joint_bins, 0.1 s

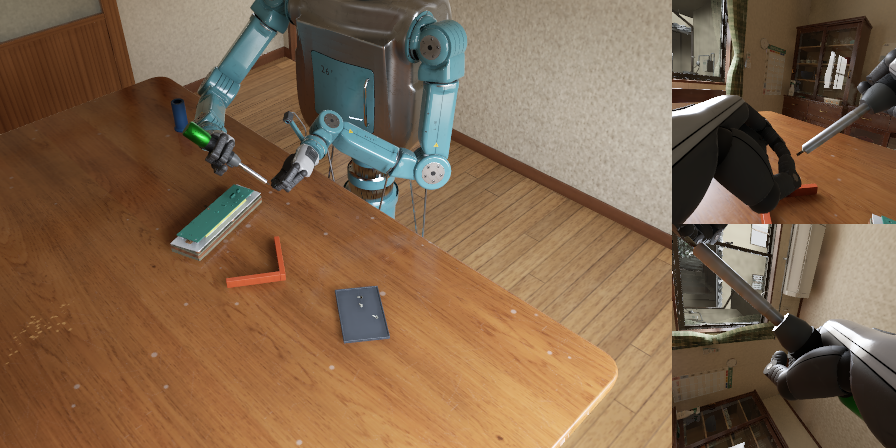R joints 47 21 -47 91 -17 7 17, 626 18 244, 87 45 -20, -16 66 74, 0, tips 35 64 103, 20 38 67, 5 37 67. L joints 19 12 -49 122 -53 -79 110, 511 83 157, 80 -30 -52, -52 -77 -36, 0, tips 19 -40 106, 19 -50 107, 7 -45 63. Torso joints 255. Base. Camera 1345 928 1044, -60 -48 -64, -62 79 -1

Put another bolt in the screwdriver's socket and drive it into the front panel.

130 129 127 128 128 128 128 0 128 128 128 128 128 128 128 128 128 128 129 128 129 129 128 127 0 128 128 128 128 128 128 128 128 128 128 128 128 128
